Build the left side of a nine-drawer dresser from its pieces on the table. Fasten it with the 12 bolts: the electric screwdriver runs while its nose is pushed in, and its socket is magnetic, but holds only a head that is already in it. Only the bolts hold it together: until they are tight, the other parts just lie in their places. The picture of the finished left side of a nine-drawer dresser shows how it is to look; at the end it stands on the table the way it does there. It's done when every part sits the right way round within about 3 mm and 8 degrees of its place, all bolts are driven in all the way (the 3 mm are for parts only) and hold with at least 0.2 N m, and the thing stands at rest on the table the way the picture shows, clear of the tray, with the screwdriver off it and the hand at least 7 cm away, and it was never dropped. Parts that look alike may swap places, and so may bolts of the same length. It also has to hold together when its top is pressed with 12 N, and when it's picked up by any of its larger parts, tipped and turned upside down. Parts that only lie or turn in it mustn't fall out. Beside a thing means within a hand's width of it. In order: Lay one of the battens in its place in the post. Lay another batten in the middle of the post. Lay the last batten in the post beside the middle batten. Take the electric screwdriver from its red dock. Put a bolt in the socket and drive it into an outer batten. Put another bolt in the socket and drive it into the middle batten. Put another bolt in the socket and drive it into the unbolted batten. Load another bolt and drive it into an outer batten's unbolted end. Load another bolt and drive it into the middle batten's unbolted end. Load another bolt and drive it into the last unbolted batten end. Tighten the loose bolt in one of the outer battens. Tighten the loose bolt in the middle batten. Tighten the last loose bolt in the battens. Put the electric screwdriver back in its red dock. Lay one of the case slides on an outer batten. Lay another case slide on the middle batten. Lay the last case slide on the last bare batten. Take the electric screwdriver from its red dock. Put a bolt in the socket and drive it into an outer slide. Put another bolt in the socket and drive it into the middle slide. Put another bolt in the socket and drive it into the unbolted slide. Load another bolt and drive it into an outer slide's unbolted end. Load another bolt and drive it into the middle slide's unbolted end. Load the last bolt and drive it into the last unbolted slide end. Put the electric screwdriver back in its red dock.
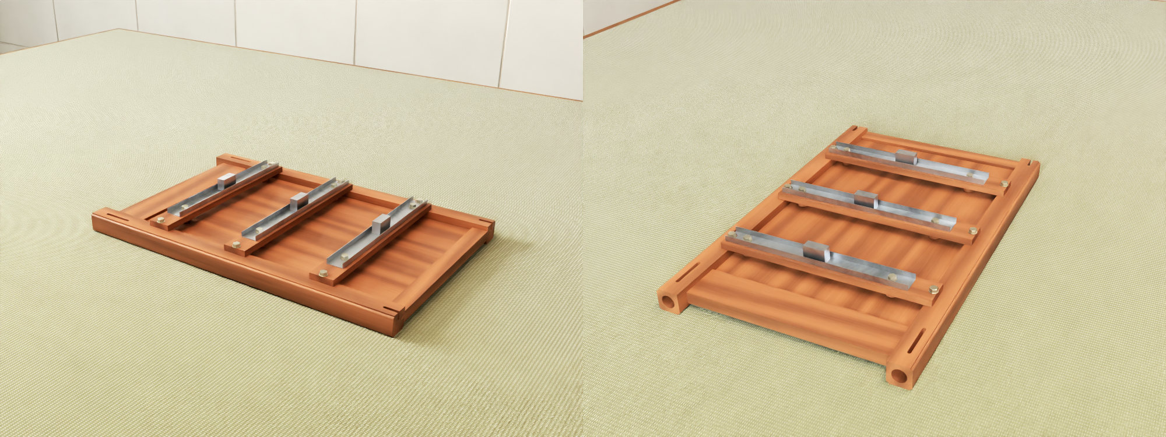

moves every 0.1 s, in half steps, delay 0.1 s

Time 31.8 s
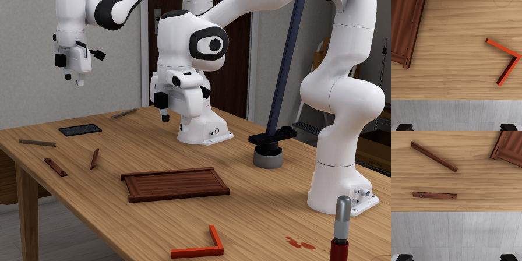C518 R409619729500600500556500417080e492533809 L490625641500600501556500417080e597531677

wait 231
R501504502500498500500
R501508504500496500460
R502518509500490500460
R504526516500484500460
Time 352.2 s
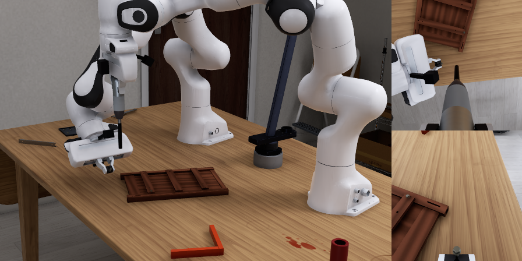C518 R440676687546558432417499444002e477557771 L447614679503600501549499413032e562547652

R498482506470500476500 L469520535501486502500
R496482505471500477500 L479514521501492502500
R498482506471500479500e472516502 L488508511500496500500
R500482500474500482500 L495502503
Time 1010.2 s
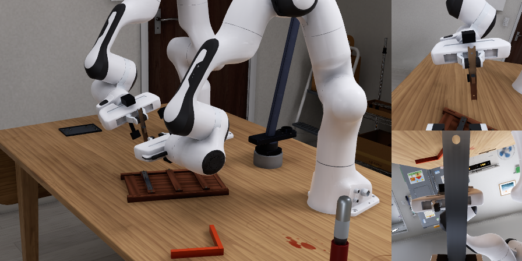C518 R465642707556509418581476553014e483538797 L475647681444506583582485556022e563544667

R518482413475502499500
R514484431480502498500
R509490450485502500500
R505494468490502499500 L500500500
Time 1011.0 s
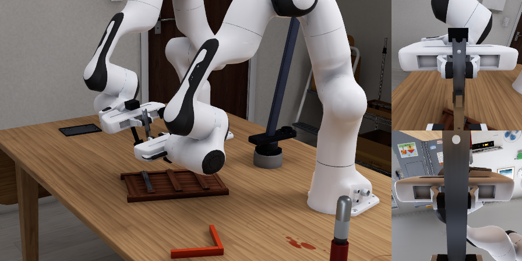C518 R469638690556494417582485556014e481543788 L475647681445506583582485556022e563544667

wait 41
L499500504
L495500509
L491500516
L487500523
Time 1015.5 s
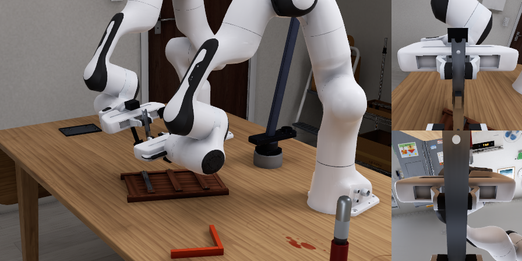C518 R469638690556494417582485556014e481543788 L475647682445506583582485556022e562544668

L486500527
L483502528
L485502523
L489500517499500502500
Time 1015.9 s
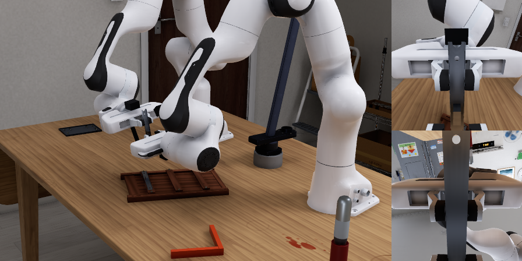C518 R469638690556494417582485556014e481543788 L471647688445506583582485555022e561544670

L493498510
hold
hold
L502500501500500500478
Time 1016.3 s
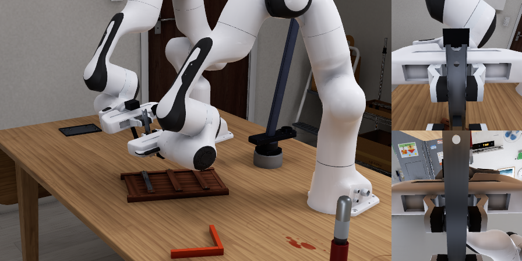C518 R469638690556494417582485556014e481543788 L470647690445505583582486555022e561544670

hold
hold
hold
hold
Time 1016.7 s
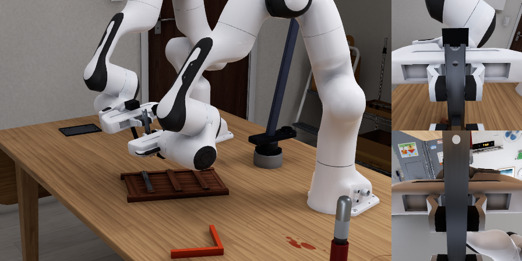C518 R469638690556494417582485556014e481543788 L470647690445505583582486555008e561544670

hold
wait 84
R500502500500500500514
hold
hold
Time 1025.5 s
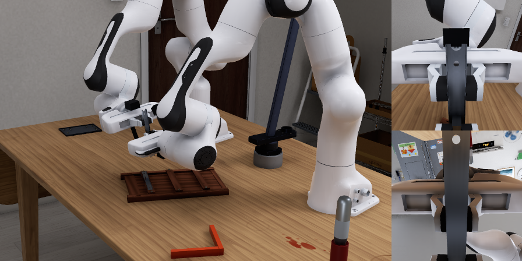C518 R469639690556494417582485556026e481543787 L470647690445505583582486555007e561544670

hold
hold
R498500501
R494500505
R489502516
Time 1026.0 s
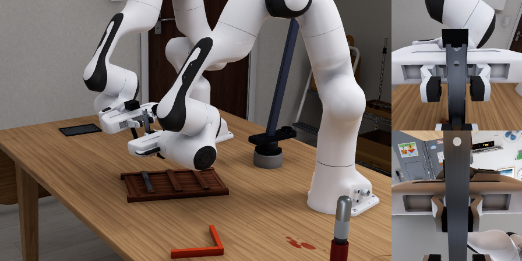C518 R468639690556494417582485556028e481543788 L470647690445505583582486555007e561544670

R484502526 L500500500498500499500
R475502536504500499500 L499502502496500499500
R471500541511500499500 L501506504492500498500
R472496546517500499500 L503510509487500496500
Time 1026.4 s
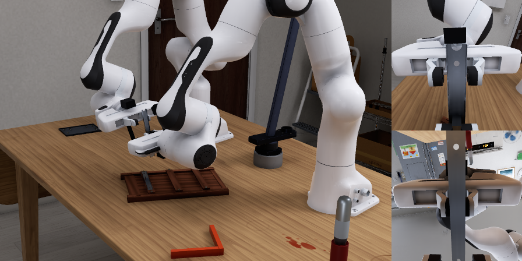C518 R463639697555497417582482555028e480542791 L470648690445508583582487556007e562544671

R472490544521500498500 L507514512479502494500
R475488541530502497500 L510518516471502491500
R479486535535502496500 L511520518467502490500
R480484534537502496500 L513524519466502490500
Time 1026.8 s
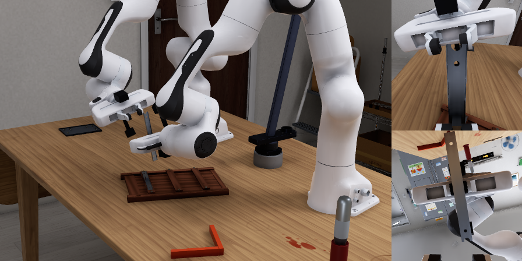C518 R458637706554513417582469549028e485537800 L472652693447526581582493557007e566541673

R478486533537504496500 L514526517464504489500
R478486533536506498500 L512524516464506489500
R479488535536506498500 L511522518464506489500
R478490533536506498500 L513520519464506489500
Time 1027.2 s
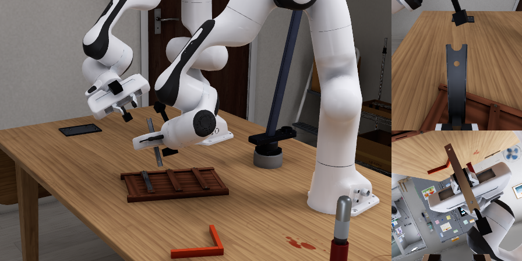C518 R453634714552533421582455535028e491533809 L475657697453550572584501554007e570539677

R478492533536508498500 L515520519464506489500
R478496533536510498500 L513524519466506488500
R477498535536512498500 L513524519466508488500
R480500534535512500500 L514524517464510487500
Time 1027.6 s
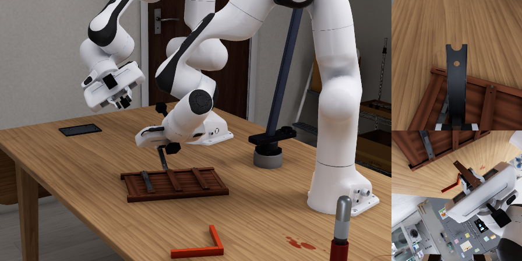C518 R448633721547552429583446516028e496531816 L478662700462571559587507548007e572539681

R480500534534512500500 L513522519464510487500
R480502534534514500500 L514524517467508486500
R479502535533514501500 L514524517467508486500
R479500535532516503500 L514524517467510486500
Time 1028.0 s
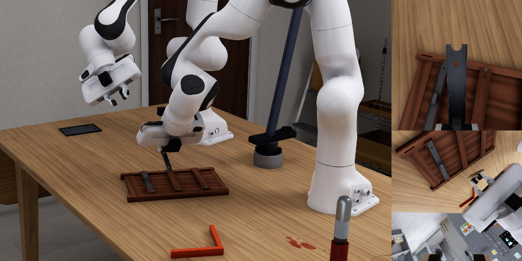C518 R444633729540568439583445493028e500531821 L481666704474587542591508540007e571540686

R479502535533516501500 L513522519469512486500
R479502535532518503500 L514520517469512486500e499508533
R479502535532518503500 L514520517469512485500
R477502535532518505500 L514520517469512485500
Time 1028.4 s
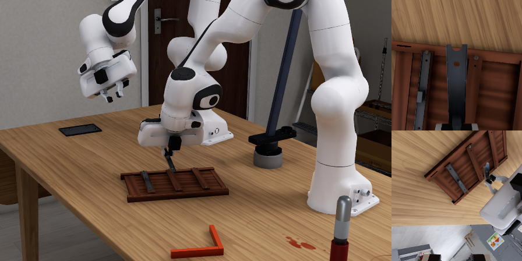C518 R439633736531582452581451469028e504531824 L484671707487597522595506530007e570541692

R476508537532520505500 L514524515471510485500
R479510535529520507500 L512526514474510488500
R479512535529520507500 L510528509480508490500
R479514535529522509500 L507526506488506492500
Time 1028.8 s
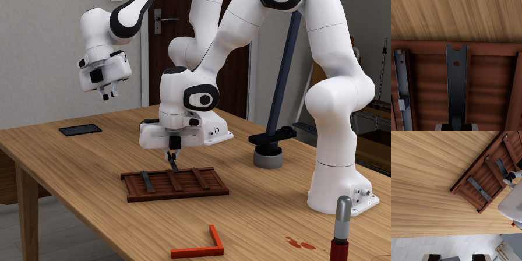C518 R434635744522592468577463447028e506530824 L486676710498600503597502522007e569544699

R479516535526522510500 L505524504491504495500
R479518535526522510500 L503518503
R477520535526522510500 L501512502
R479520535526522512500
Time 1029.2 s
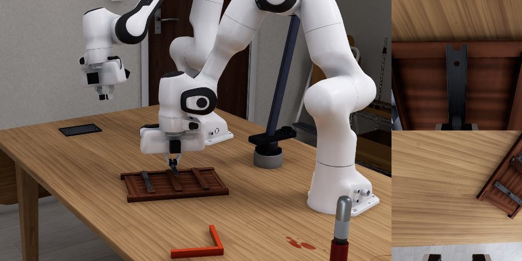C518 R429639752511598484568481429028e507530822 L487680711500600499598500521007e567547703

R481520534524520511500
R483516528520518510500
R487514521514514508500
R492510514510508507500
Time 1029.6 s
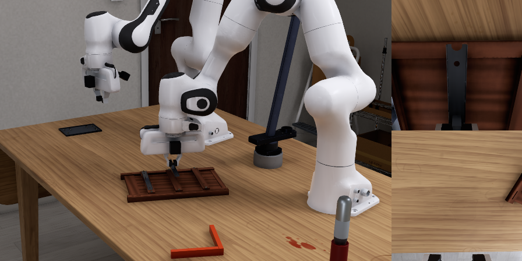C518 R426642758502600497558497419028e506531820 L487681711500600500598500521007e567547703

R495506509505506504500
R499502504502502501500
hold
hold
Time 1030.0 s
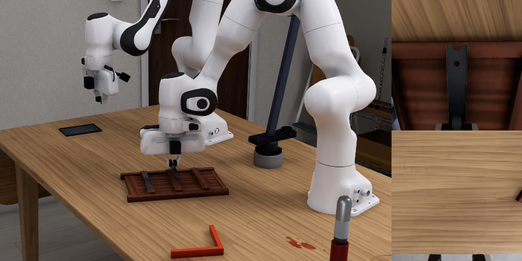C518 R425643759500600500556500417028e506531820 L487681711500600500598500521007e567547703

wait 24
L499502498
L500504494
L503510490498500499500
L503516484
L504522480496498499500
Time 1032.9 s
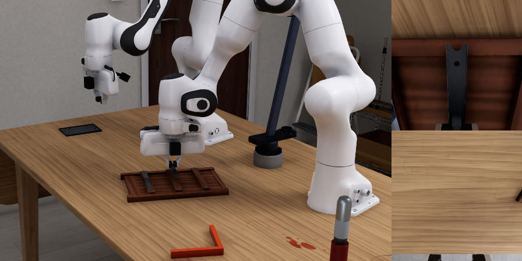C518 R425643759500600500556500417028e506531820 L487682709500600499598500521007e566548703

L503522482
L503518489498500501500
L500512494
L501508498
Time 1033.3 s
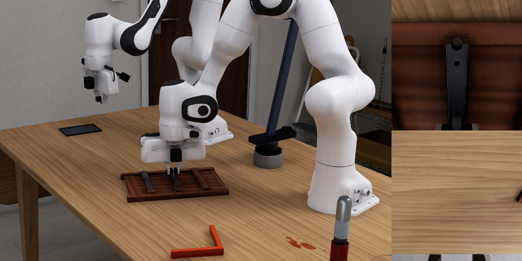C518 R425643759500600500556500417028e506531820 L488686706500600497598501521007e564550704

L501508498
hold
L500504500
L499502502
